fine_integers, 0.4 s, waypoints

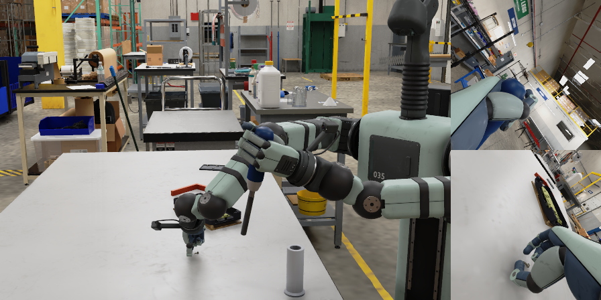R 504 -356 4, -6 -7 -100, -70 -71 9, 7, tips 15 25 92, 15 53 92, 6 37 62, -8 34 55. L 693 63 421, 39 -82 43, -87 -47 -11, 0, tips 30 -53 87, 17 -30 65, 5 -27 63, -7 -23 60. Base. Camera 1279 766 589, -61 -76 -22, -78 62 -1
50413,-35584,388,28320,-11519,-415,677,1531,2527,9174,1475,5255,9161,562,3673,6186,-839,3377,5533,69251,6282,42078,10901,-7889,18701,0,3009,-5311,8655,1662,-2958,6535,459,-2702,6298,-735,-2312,5951,0,0,0

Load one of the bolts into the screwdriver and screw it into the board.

49563,-34893,-7,28306,-11533,-416,589,1426,2586,9066,1423,5255,9149,560,3673,6196,-842,3377,5542,69182,6332,42179,10934,-7912,18695,0,2754,-6328,8012,1679,-3674,4255,488,-3506,4103,-832,-3619,3956,-7,-3,2
